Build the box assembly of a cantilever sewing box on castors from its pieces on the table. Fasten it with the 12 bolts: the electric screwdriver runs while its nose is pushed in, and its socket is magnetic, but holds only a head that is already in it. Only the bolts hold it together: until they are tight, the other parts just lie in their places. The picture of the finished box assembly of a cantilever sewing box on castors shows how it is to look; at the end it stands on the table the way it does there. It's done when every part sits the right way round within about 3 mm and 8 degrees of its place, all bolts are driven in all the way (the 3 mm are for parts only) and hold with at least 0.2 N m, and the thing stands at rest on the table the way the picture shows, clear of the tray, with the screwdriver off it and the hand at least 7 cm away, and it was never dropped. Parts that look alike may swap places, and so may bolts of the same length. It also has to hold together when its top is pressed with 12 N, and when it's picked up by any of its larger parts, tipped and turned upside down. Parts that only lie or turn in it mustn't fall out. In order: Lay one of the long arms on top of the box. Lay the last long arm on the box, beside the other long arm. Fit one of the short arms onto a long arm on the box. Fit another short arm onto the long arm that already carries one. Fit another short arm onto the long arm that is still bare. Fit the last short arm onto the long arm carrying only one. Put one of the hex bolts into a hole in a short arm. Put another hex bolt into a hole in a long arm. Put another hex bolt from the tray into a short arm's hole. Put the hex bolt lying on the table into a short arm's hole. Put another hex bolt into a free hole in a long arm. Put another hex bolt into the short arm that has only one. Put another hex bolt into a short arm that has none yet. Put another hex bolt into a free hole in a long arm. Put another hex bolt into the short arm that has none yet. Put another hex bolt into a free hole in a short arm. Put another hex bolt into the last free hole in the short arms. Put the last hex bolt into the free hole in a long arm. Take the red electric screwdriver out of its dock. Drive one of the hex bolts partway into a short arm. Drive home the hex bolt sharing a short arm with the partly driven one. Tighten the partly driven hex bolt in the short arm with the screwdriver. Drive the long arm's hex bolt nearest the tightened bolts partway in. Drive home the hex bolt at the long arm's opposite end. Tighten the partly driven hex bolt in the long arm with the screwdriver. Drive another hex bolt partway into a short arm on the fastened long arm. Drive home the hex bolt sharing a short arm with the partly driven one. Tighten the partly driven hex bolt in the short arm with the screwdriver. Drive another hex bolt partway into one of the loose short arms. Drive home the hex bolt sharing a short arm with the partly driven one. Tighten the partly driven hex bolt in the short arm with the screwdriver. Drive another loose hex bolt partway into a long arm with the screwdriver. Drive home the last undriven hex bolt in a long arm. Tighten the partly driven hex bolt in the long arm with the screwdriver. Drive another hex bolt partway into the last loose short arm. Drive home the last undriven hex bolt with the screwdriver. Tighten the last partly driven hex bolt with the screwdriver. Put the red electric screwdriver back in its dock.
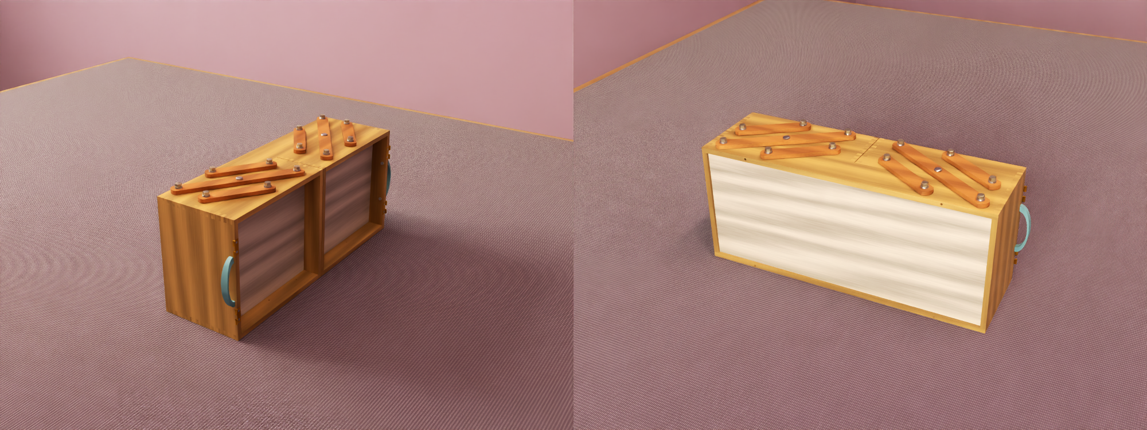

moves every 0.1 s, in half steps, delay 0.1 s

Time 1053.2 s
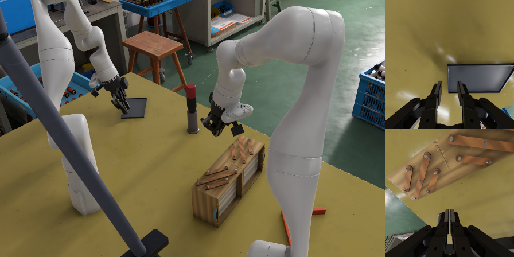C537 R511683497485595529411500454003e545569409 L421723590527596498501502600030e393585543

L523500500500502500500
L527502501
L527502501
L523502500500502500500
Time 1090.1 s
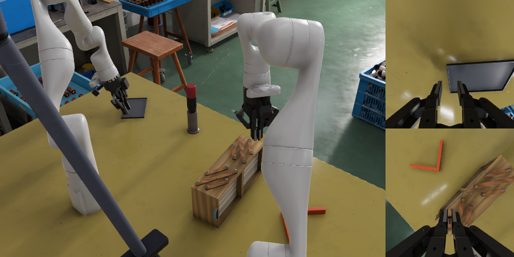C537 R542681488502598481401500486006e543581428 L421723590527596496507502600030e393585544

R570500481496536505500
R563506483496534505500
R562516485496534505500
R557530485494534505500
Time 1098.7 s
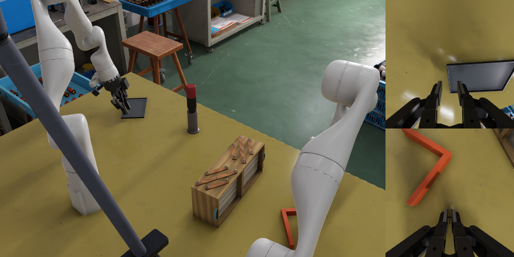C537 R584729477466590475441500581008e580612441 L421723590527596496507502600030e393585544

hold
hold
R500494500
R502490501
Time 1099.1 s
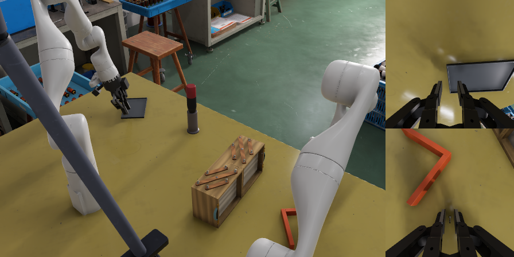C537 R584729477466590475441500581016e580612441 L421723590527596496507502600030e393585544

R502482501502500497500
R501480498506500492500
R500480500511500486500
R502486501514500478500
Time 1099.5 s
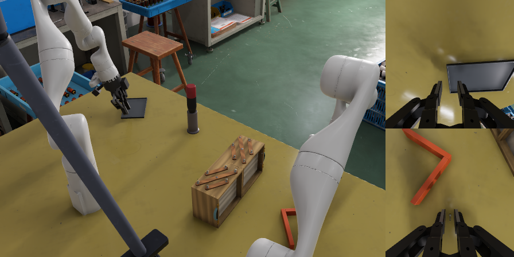C537 R584726477469592477442500581016e578608439 L421723590527596496507502600030e393585544

R503492502518500473500
R503494502522500471514e427432480
R504496501521500469500
R503496502521500469500
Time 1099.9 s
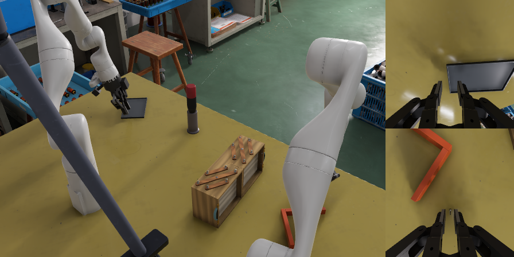C537 R584724477487599490442500581022e568595434 L421723590527596496507502600030e393585544

R503496502520500470500e429454481
R504496501520500470500
R502498501520500470500
R502498501519500472500
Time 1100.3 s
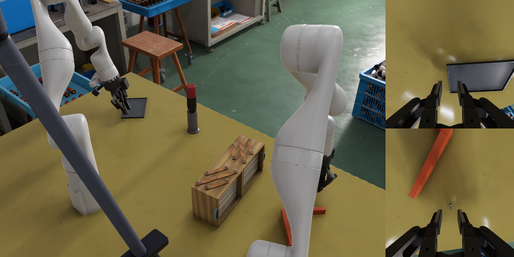C537 R585724477508600505442501581030e553586430 L421723590527596496507502600030e393585544

R499498502517500478500
R499498502512500484500
R500500500
hold
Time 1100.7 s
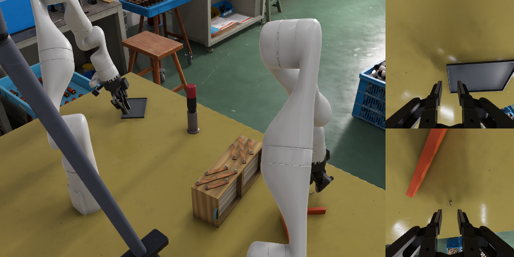C537 R585724477521597515442500582030e543582429 L421723590527596496507502600030e393585544

hold
R500500500
hold
R500500500501500498500
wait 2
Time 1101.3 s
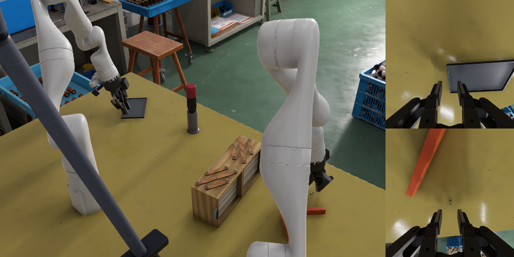C537 R585723478522596515442500582030e542582429 L421723590527596496507502600030e393585544

hold
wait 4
R500500500500500500480
hold
hold
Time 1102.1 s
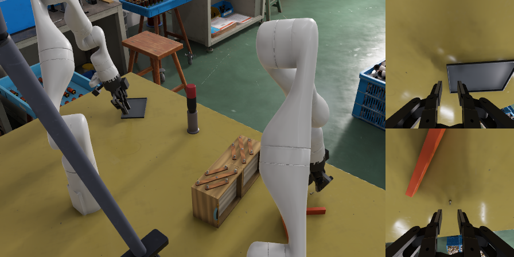C537 R585723478522596516442500581025e541582429 L421723590527596496507502600030e393585544

hold
hold
R502504501500502500500
R503510502500504500500
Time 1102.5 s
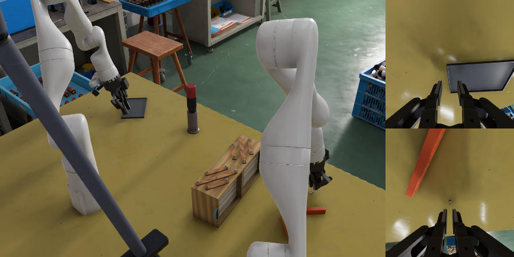C537 R585723478522596516442500582010e541582429 L421723590527596496507502600030e393585544

R505516504500506500500
R506520505500508500500
R505520504
R503518502500504500500
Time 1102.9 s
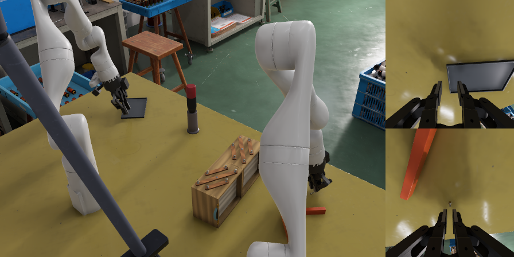C537 R586727478523596514446500584010e541584432 L421723590527596496507502600030e393585544

R502512504500504500500
R500512500
R499506502
R500504500
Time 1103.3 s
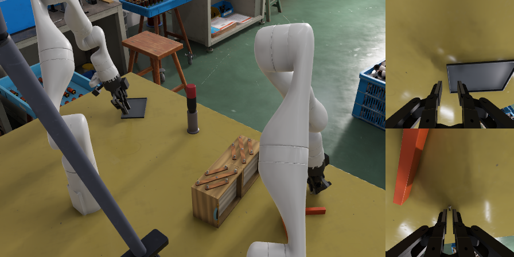C537 R586729479523596514448500585010e541587435 L421723590527596496507502600030e393585544

R500502500
R501502498
R501502498500500500497
hold
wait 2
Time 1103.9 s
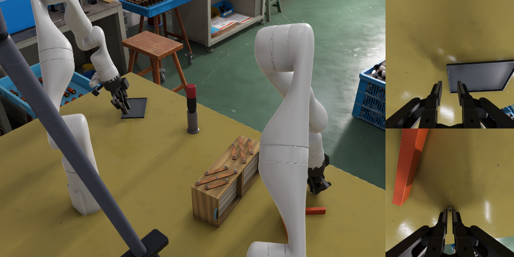C537 R587730478523596514448501585003e542587435 L421723590527596496507502600030e393585544

R499502502500500500495
hold
hold
hold
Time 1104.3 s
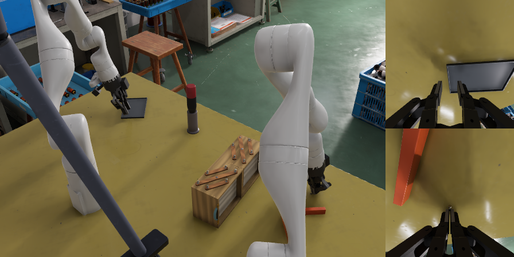C537 R587730478523596514448501585001e541587435 L421723590527596496507502600030e393585544

hold
hold
hold
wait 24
R499496502 L508496493500502500500
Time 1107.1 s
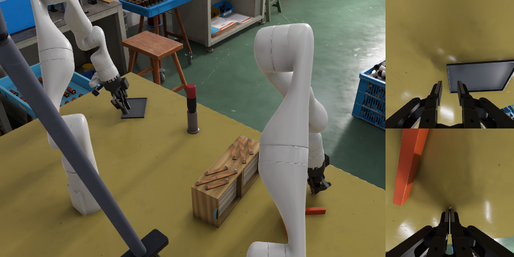C537 R587730479523596514448501585001e541587435 L421723590527596496507502600030e393585544

R499486502 L518492483500502500490
R497472500502502504500 L537486465500504500500
R494464498502504507500 L547480448500504500500e529470469
R486464495503508515500 L564472433501504498500
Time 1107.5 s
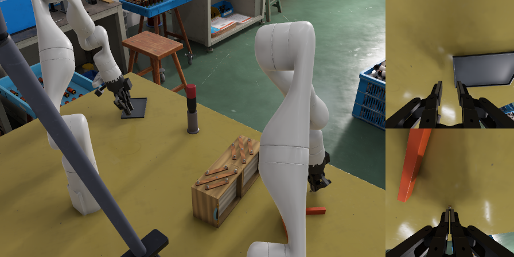C537 R586726479522596514449499586001e541585433 L426721585527596496509502600021e394583542

R478466493506512522500 L569468427500504497500
R474468491509516527500 L573470420498506499500
R471470488510516533500 L572472422500506500500
R468472489509518534500 L571474423500506500500
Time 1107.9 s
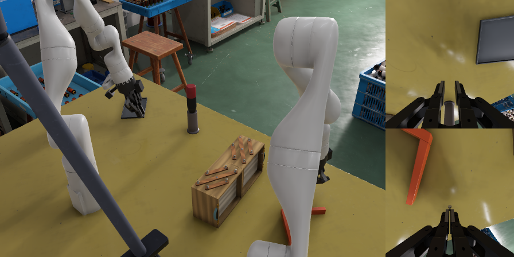C537 R581719477508598517458488590001e548579424 L441715570528596495513502599020e401575532

R467472490509518534500 L569474429498506499500
R466474492508518536500 L572474429498506499500
R468474489505518536500 L576472427500506497500
R468472489505518536500 L578468424500506497500
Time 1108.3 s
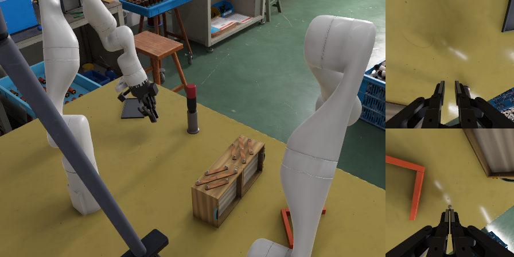C537 R575714474487597523474475593001e560576414 L456710555528596493517502599020e409569523

R467472490503518535500 L578468421498506499500
R468476489502516534500 L579468419500506500500
R468476489502516534500 L576470420500506500500
R468476489500516536500 L573470420500506497500
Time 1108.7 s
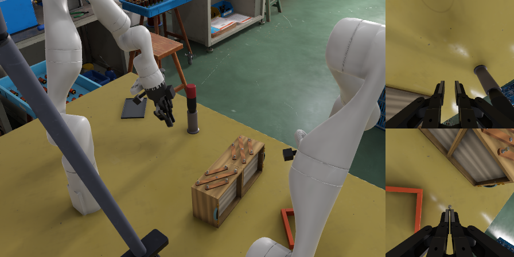C537 R568708472468591527493469595001e568575407 L472703538528596492521502598020e416565511

R470474490498514536500 L571468421500506497500
R470472490496514538500 L571468421500506497500
R471472488496514538500 L572468422498506499500
R470476487494514538500 L574470423498506499500
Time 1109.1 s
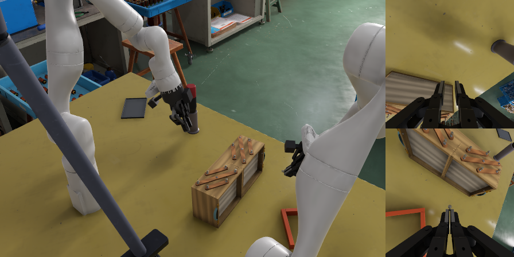C537 R562702470450581531511471595001e575577403 L487697521529595491525502597020e420562501

R468476489494512538500 L575466424501506498500
R468474489492512537500 L575466424500506500500
R468474489492510537500 L577466423498506499500
R468472489491508538500 L575470421498506499500
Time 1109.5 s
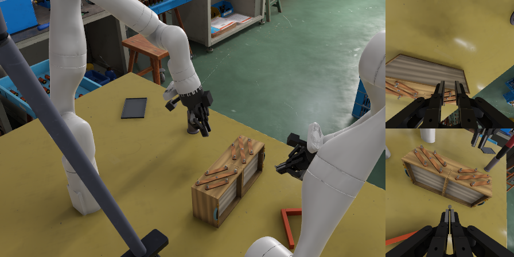C537 R555697467433567533527480594001e582580402 L503690506529595489529502596020e424561495

R467474487489508537500 L575472419500506497500
R470476487489508534500 L574472423500506497500
R473478489491506531500 L570472428500506497500
R483484492495504524500 L572470429500506500500
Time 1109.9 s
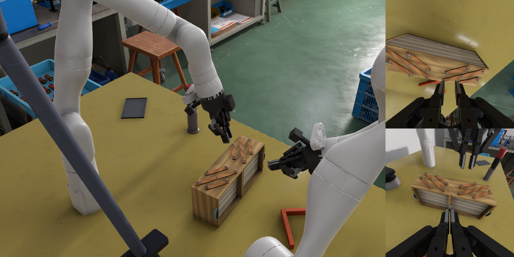C537 R549691465421551533536495593001e588584402 L519684489529595488533502594020e431562492

R488490496496504515500 L573470425500506500500
L570474428498504499500
L565480434500504497500
L556492447500504497500e543512480
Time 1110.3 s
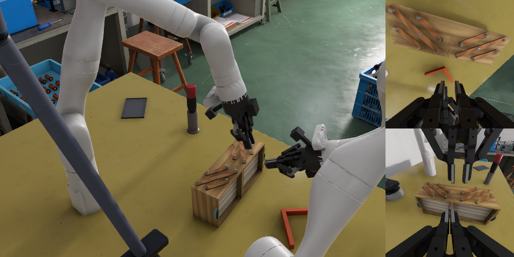C537 R547689464417544534538501593001e591587402 L533678474529595486536502593020e440564489

R500500500 L544502456
L527510475500502500500
L514512488
hold
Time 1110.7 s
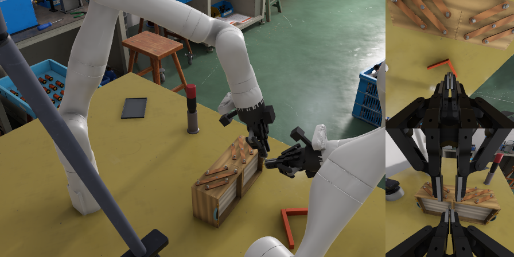C537 R547689464417544534538501593001e591587402 L541678466529595486538502592020e448566486

hold
hold
hold
L500500500
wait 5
L500502500
L502506501500500500493
